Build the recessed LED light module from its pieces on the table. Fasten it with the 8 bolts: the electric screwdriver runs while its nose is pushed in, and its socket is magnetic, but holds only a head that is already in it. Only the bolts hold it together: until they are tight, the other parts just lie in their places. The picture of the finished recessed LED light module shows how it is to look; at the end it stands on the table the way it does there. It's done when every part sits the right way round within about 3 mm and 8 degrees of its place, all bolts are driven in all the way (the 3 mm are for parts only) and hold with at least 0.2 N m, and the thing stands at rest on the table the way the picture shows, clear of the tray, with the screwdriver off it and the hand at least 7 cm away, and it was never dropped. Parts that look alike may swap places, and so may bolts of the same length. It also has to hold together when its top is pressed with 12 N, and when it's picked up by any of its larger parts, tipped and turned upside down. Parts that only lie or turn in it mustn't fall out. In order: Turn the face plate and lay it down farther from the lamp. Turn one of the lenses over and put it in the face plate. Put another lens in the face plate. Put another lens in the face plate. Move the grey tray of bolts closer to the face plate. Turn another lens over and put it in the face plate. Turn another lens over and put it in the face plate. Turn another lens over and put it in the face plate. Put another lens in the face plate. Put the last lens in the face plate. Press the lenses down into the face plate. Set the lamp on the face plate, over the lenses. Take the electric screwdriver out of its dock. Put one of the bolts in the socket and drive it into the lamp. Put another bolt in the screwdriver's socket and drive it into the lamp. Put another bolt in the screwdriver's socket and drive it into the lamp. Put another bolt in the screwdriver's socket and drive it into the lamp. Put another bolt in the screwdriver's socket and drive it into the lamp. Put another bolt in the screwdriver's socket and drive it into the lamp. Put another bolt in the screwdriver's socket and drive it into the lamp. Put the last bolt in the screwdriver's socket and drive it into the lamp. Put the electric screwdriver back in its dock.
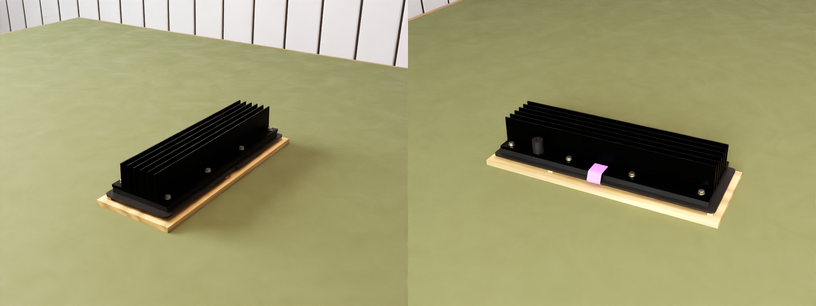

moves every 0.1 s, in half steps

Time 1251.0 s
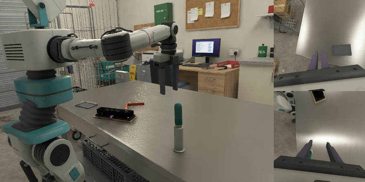C514 R535563481502599513587492549063e488508414 L374560646500592538583521449012e300506610

R483496575512550499500
R482496576513550498500
R480494577512550496500
R481494579509548496500
R484496579509548496500
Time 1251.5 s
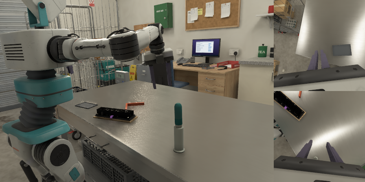C514 R530562501511597520599487507063e494508420 L374560646500592538583521449012e300506610

R486498578511550494500
R486498578510550493500
R486496575508548494500e540496567
R486496572507546492500
R487498567506544491500e535494581
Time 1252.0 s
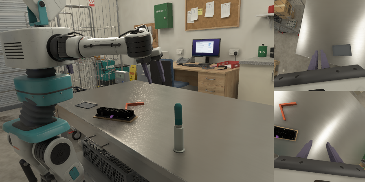C514 R525561524528594518589482457063e505509438 L374560646500592538583521449012e300505610

R489498556505536494500 Le500506500
R492496543504528495500e520496560
R494498532502520496500 Le500508500
R495498524502514496500e508492534
R497500512502508499500 Le500506500
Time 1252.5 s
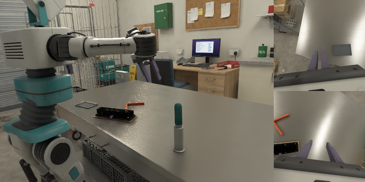C514 R523561535536592512574479436063e510509454 L374561646500592538583521448012e300505610

Re501492504
Le500506500
R500498500500500500500
hold
R501498502
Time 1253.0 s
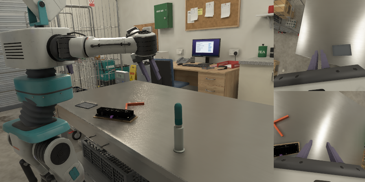C514 R523561536536592512573479435063e510509455 L374561646500592538583521449012e300506610

hold
hold
hold
hold
hold
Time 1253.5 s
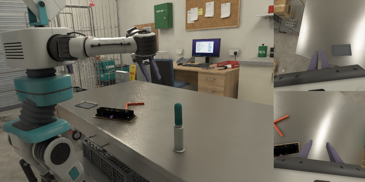C514 R523561536536592512573479435063e510509455 L374560646500592538583521449012e300506610

hold
hold
hold
hold
hold
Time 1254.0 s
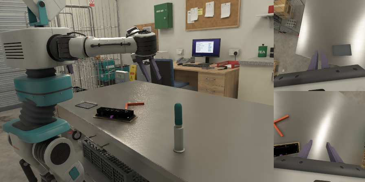C514 R523561536536592512573479435063e510509455 L374560646500592538583521449012e300506610

done
